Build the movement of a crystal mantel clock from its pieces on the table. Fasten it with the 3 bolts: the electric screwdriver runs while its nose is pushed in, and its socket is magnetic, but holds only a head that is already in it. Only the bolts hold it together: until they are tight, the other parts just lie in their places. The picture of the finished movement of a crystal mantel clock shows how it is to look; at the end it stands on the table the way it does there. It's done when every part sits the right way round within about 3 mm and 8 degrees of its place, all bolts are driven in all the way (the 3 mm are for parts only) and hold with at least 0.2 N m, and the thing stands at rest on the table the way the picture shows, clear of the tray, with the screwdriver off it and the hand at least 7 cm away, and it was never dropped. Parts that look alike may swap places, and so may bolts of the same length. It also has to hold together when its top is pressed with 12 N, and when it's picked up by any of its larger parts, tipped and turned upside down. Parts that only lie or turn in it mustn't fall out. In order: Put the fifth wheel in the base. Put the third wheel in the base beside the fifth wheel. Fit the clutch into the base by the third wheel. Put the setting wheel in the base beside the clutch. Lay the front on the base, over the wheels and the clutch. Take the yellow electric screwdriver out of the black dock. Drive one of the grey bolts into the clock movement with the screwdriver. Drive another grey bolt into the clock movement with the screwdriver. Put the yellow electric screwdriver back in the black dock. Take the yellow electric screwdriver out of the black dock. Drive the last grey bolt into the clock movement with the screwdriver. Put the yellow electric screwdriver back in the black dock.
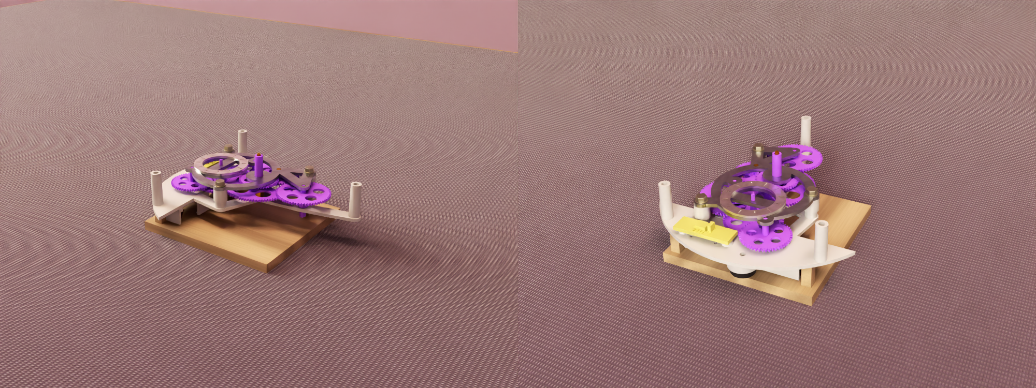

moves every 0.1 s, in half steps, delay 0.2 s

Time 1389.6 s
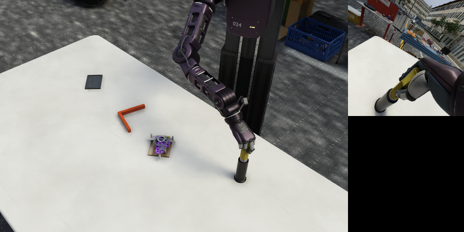C542 R568753483518598494547486413020t513512605i520543606m506546606r492536547l482535542e515708562

R502496501
hold
hold
hold
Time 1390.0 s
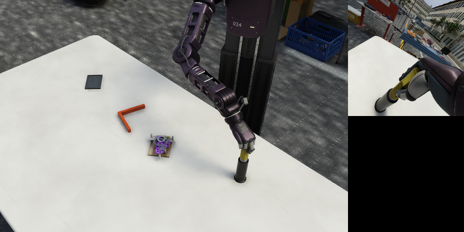C542 R568753483518598494547486413020t513512605i520543606m506547606r492536547l482535542e515708562

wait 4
R501500503t500510499i499498499m499493496
Rt500502500i500499500m500498499
Rt500498500i500501500m500501500
Rt500496500i500503500m500503500
Rt500494500i500507500m500508500r500500501l500500501
Rt500484499i499531498m500523499r500498503l500499503
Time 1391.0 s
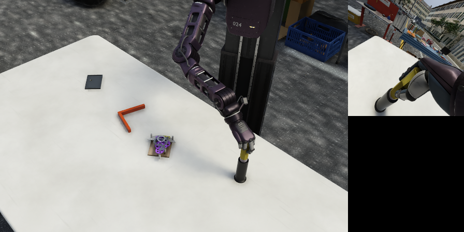C542 R568753483518598494547486413023t513511605i521544606m506548606r492536547l482535542e515708562

Rt500486499i501528499m500522499r500499502l501497503
Rt500495500i499521499m500517499r500498505l500499503
Rt500505500r500500503
Rt500508500i499501500r500500503l500500502
